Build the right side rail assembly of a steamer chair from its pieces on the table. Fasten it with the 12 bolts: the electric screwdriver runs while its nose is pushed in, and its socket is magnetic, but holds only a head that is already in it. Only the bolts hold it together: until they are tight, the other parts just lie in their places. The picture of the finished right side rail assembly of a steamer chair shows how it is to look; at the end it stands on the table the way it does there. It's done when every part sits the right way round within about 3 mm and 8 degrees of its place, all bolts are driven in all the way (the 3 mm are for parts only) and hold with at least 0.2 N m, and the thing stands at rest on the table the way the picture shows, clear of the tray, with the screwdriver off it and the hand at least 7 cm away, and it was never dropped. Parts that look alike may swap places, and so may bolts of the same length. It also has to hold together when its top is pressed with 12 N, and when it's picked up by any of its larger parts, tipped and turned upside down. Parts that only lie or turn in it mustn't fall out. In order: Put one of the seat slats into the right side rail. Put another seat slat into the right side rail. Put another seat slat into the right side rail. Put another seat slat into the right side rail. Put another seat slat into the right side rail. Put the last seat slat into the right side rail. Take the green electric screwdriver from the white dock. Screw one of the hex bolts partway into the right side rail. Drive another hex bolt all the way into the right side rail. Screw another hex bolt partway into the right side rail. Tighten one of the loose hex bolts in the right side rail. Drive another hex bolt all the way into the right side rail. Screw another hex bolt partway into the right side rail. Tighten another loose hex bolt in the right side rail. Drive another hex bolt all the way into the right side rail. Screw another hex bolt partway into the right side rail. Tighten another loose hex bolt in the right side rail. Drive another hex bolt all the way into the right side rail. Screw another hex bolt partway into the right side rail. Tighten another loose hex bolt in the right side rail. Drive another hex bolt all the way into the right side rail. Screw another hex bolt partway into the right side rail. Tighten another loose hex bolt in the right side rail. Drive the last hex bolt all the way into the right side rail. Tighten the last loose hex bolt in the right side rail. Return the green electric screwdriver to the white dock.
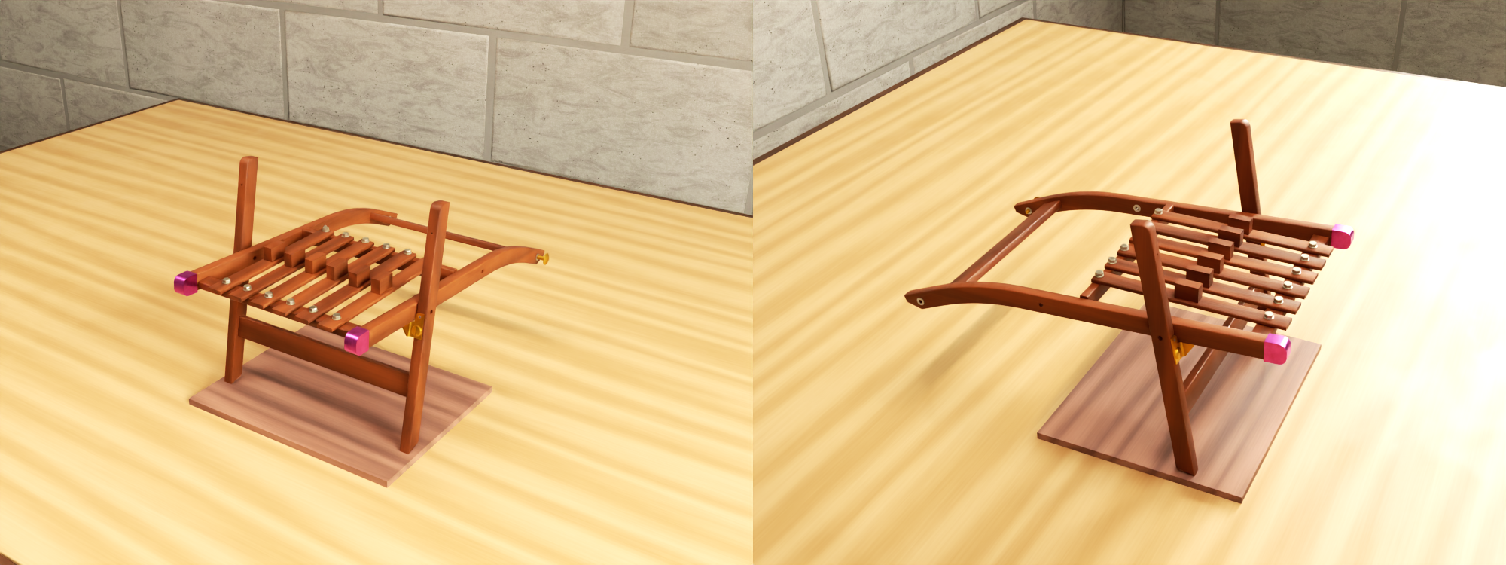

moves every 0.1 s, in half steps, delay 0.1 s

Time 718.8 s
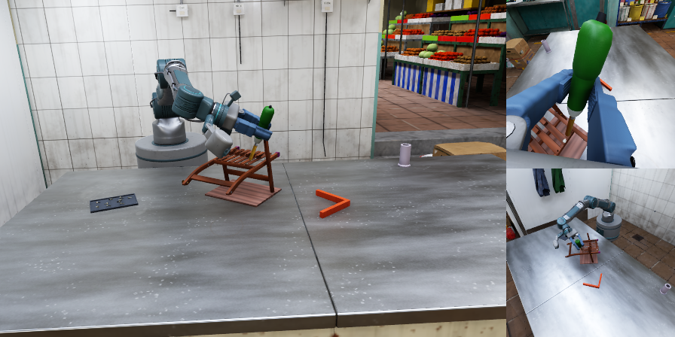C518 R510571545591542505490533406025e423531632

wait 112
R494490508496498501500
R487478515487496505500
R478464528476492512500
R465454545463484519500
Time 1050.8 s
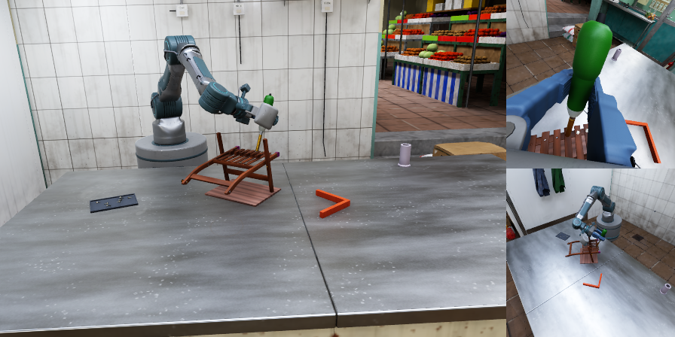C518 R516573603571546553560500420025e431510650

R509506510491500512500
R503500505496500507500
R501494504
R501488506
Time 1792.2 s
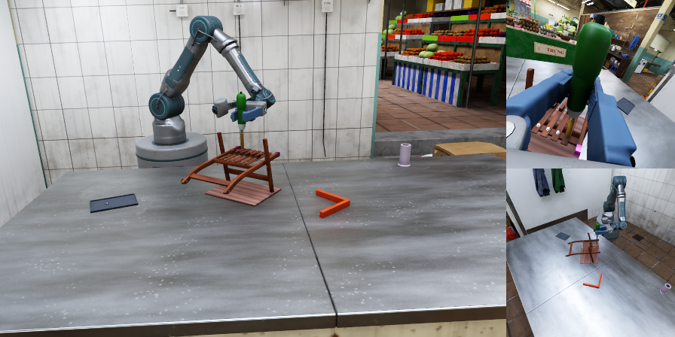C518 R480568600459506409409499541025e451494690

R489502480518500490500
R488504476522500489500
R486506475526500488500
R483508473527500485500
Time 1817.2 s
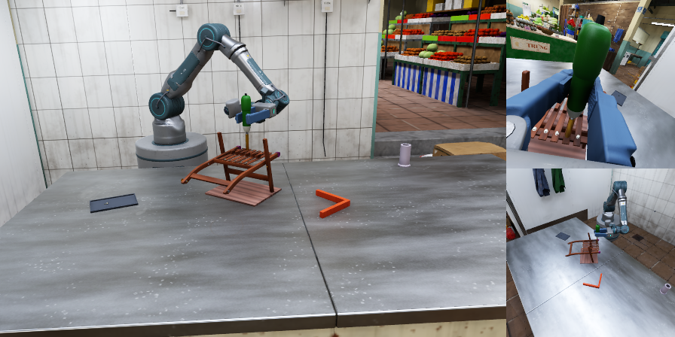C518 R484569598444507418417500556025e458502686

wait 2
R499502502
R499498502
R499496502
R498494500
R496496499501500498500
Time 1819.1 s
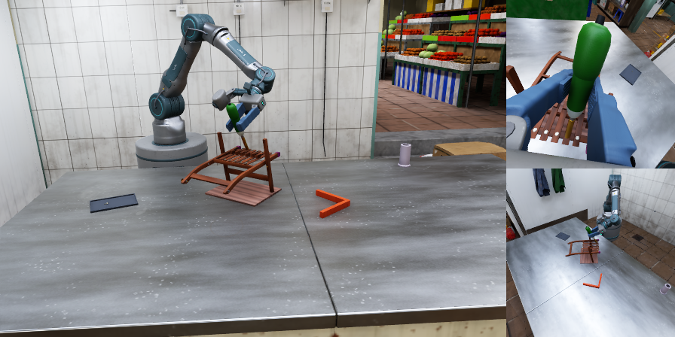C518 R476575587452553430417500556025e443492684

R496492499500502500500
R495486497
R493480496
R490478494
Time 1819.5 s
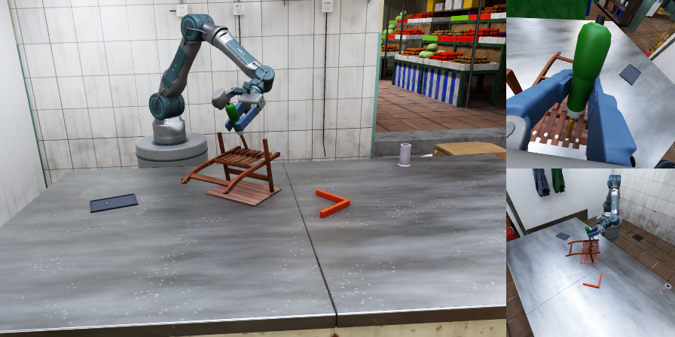C518 R476574586452553430418500557025e443492683

R490478492
R492482492
hold
hold
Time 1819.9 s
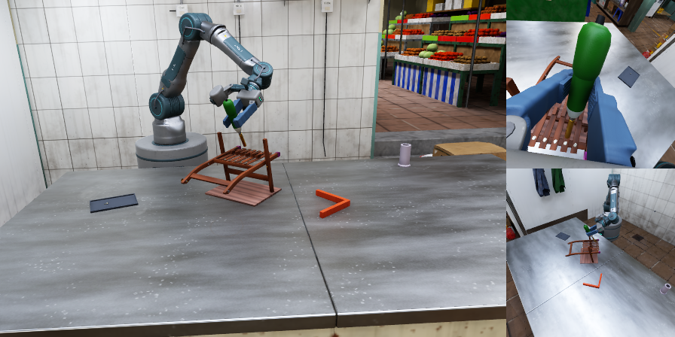C518 R475570584452553430418500557025e441491683

hold
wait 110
R492488502499502496500
R478474503498508492500
R458456504499516486500
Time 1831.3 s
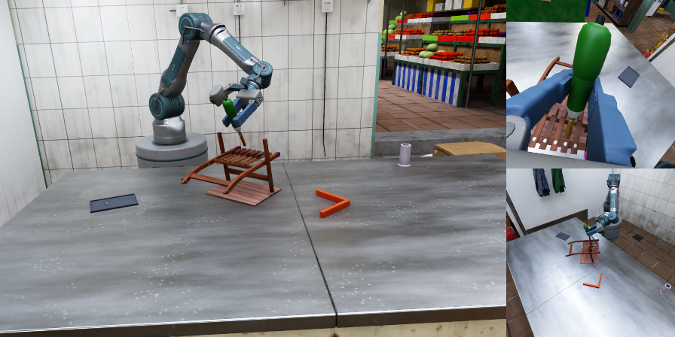C518 R473569584451554431419502559025e440490684

R436442507499526478500
R418438511499534471500
R407442516499542467500
R402450521498548466500
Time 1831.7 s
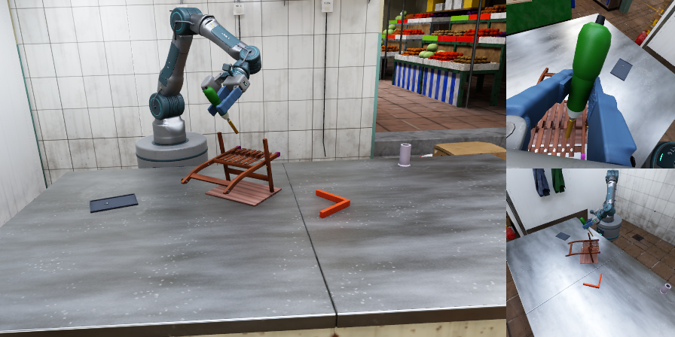C518 R458558585448563442436516575025e429484687

R401462525498554464500
R404474531496556464500
R411484533494558464500
R420492537494558466500
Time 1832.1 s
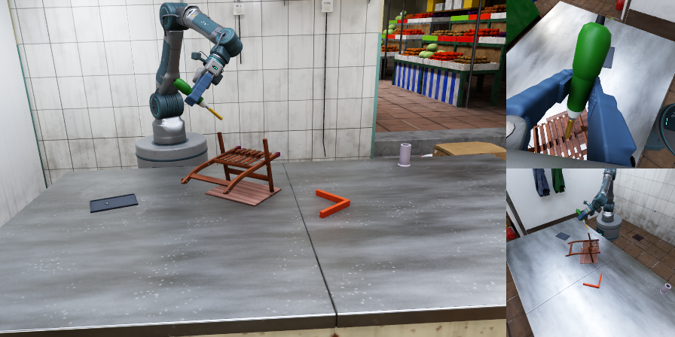C518 R439553591447575460474531592025e419480691

R429496539494558466500
R437502539495560468500
R448506539493560471500
R457512537494560473500
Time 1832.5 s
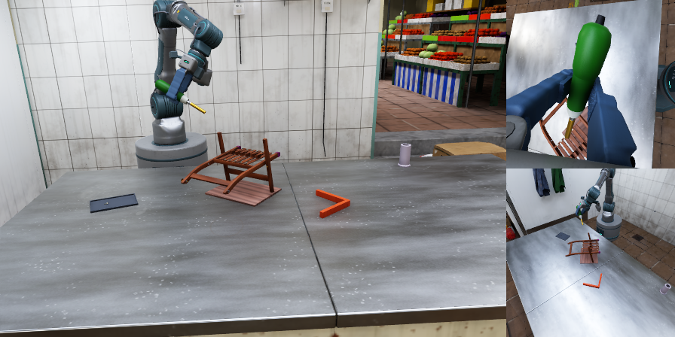C518 R426553598452585478521535591025e412478693

R463512535494562475500
R470514530494562475500
R479516525494562475500
R487518522495562477500
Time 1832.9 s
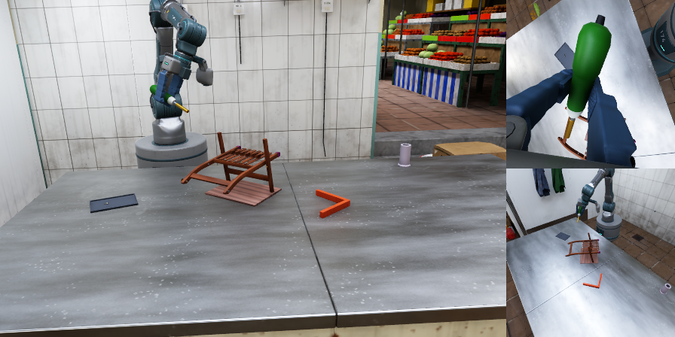C518 R420557604462592493564531570025e408477694

R493518516495562479500
R498520509497562478500
R502522501497564480500
R505524495497564480500
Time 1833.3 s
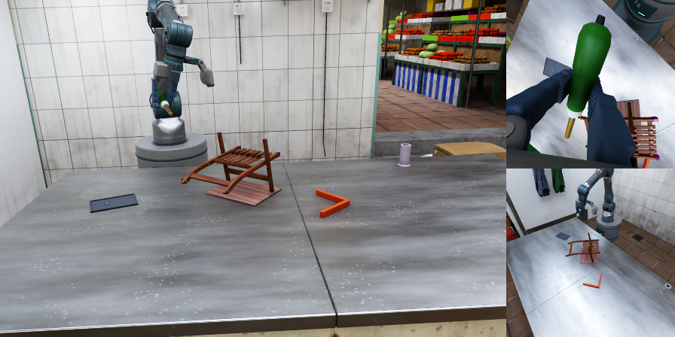C518 R420562606476597505592521533025e406478691

R507524486498564482500
R508524480498564482500
R508528471498564482500
R508528465498564482500
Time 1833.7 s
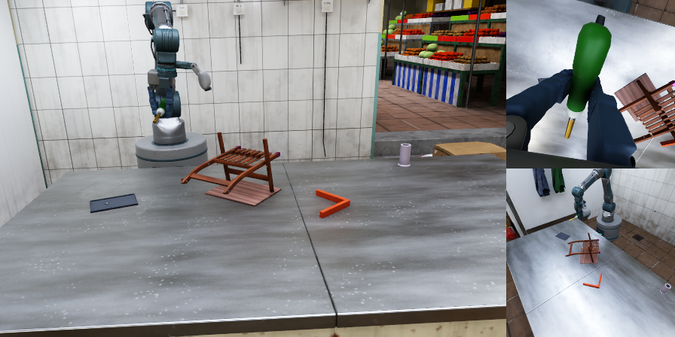C518 R422568602493599511599508488025e405480684

R504530458500564484500
R503534450500564484500
R499540443502564483500
R494546440502564483500
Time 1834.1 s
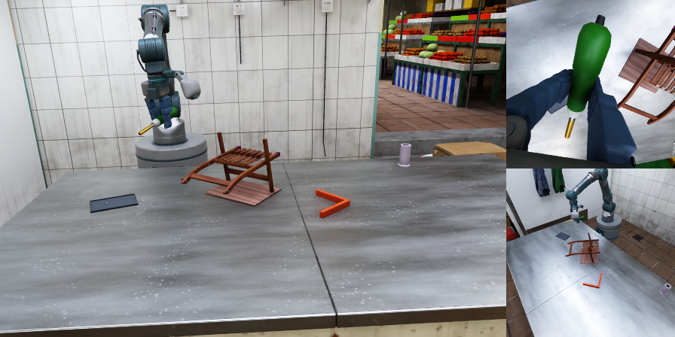C518 R423576591510599512584498445025e403485674

R490554432505564485500
R487562429505562485500
R481570428505560485500
R478574433505556485500
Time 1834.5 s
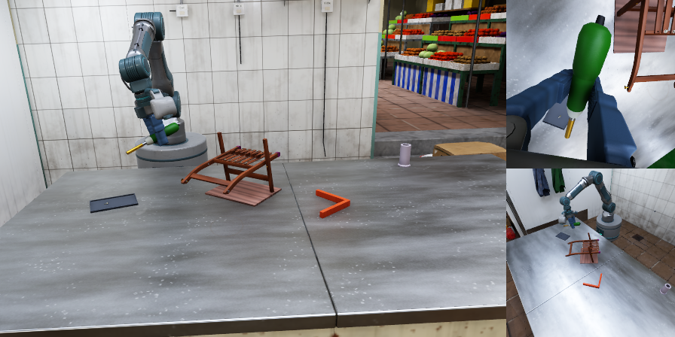C518 R420589577526596508551493414025e399492661

R476580440505552486500
R477582448504544489500
R482580457502536489500
R484570467500526492500
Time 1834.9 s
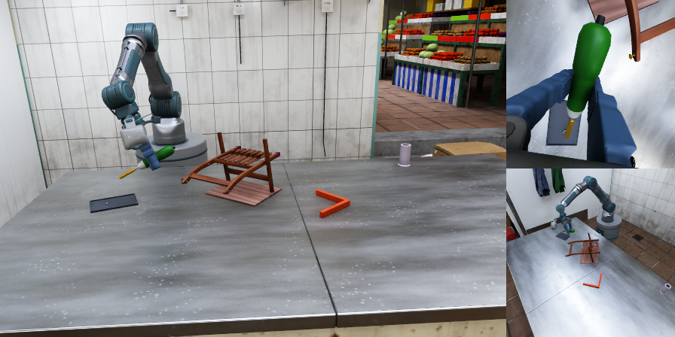C518 R416606566537593502520494402025e395502650

R485560479501518496500
R485546487501512498500
R486534495
R489518498
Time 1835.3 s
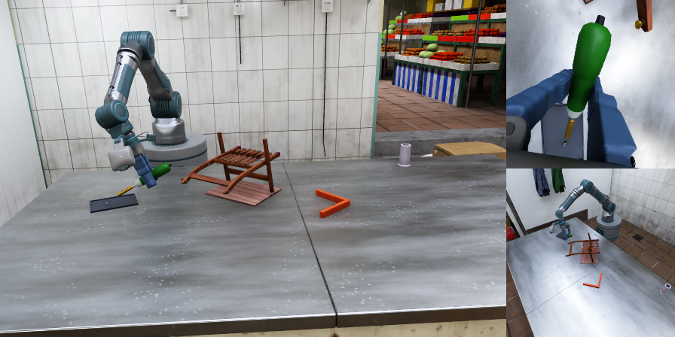C518 R413617562539592499510495401025e392508644

R494506501
hold
hold
hold
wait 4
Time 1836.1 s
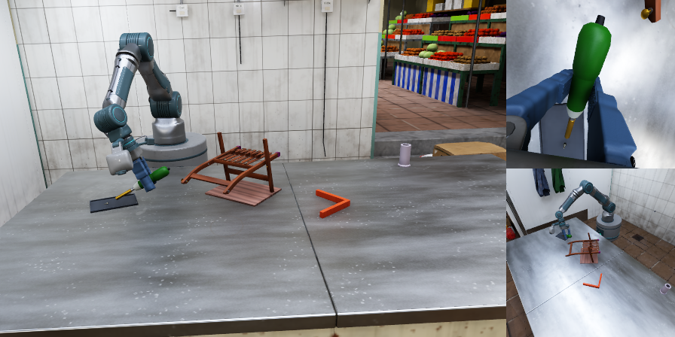C518 R412618562539592499510494401025e392508644

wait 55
R496496501
R489498498
R480498494500502500500
R475500491498506500500
R475504491499506502500
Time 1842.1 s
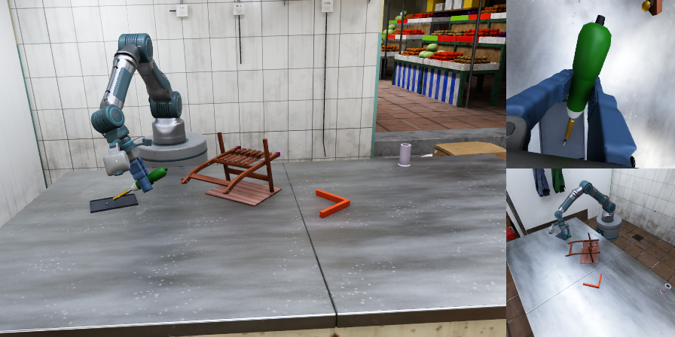C518 R408618561539592498509494401025e390509643

R483508496500506502500
R491510496500504502500
R496510499
R498506500
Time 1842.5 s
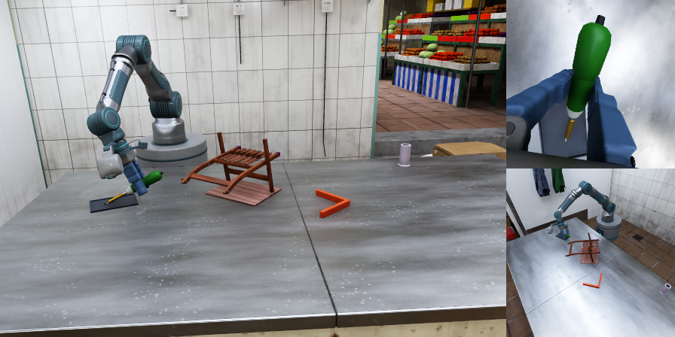C518 R406621559538592497506494400025e389510642

hold
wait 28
R500498502
hold
hold
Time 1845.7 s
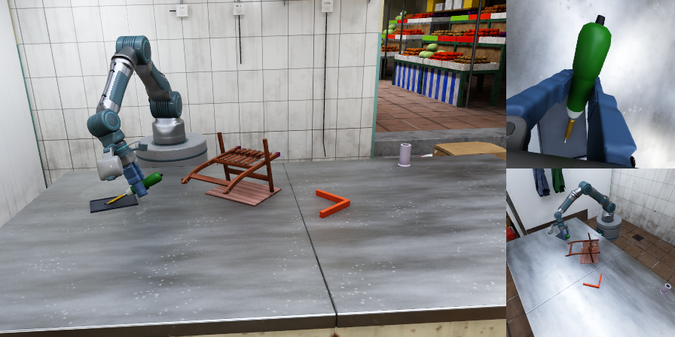C518 R406622559538593497506494400025e389511642

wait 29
R501496504500500498500
hold
R499498504
R497498503
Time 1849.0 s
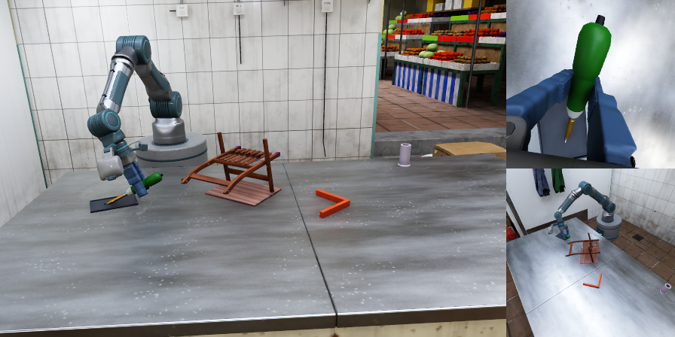C518 R406622560538593496506494400025e389510642

hold
R496496501
R496496501
R497496503
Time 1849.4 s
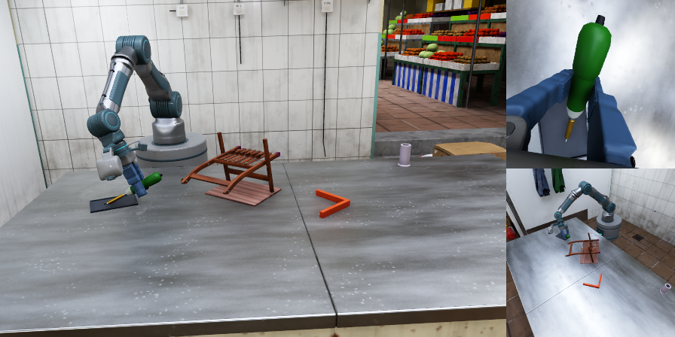C518 R405622560538593496506494400025e389511642

R497498505
hold
R497498503
R495496497500506498500
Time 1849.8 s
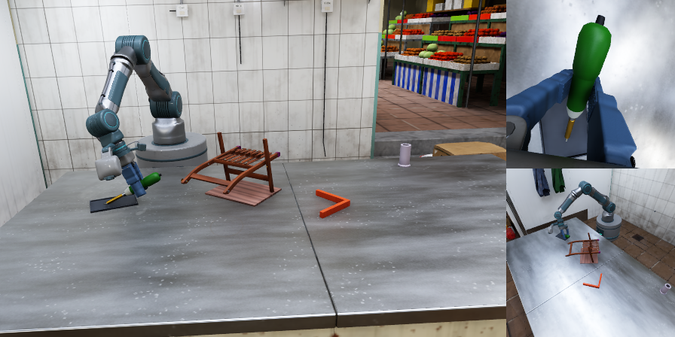C518 R404622560537593496506494400025e388510642

R491496490500514498500
R490496482500522498500
R488496474500526498500
R487496480500522498500
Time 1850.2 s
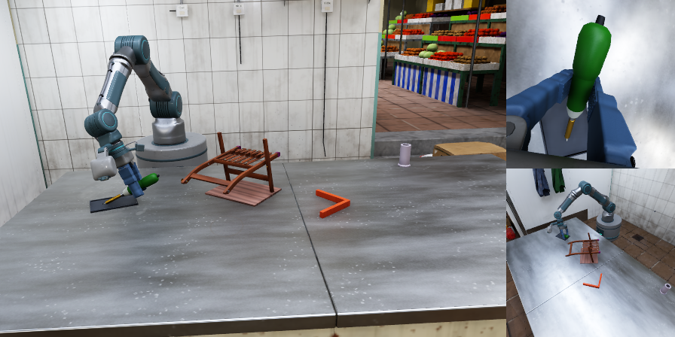C518 R402622557537593492495494400025e387511642

R488498493
R488498503500502500500
R489498505
R488498503
